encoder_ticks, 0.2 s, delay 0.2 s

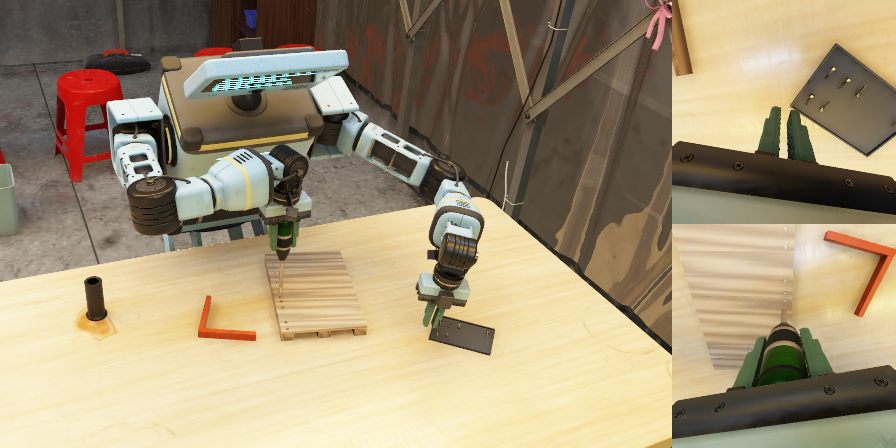R joints 125 11 -85 116 97 -93 105, 349 20 180, 0 0 -100, 1 -100 0, 38. L joints 102 43 -73 76 84 -92 9, 587 302 56, -8 -11 -99, 38 92 -13, 10. Torso joints 365. Base. Camera 1657 -544 1150, -74 40 -54, 42 90 9
3472,2169,1081,3366,3153,989,3244,38,3209,2536,1218,2913,2999,1002,2149,10,365,0,0,2048

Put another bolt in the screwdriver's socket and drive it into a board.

3471,2167,1080,3370,3152,990,3255,0,3208,2556,1223,2889,2998,1003,1919,10,364,0,0,2048
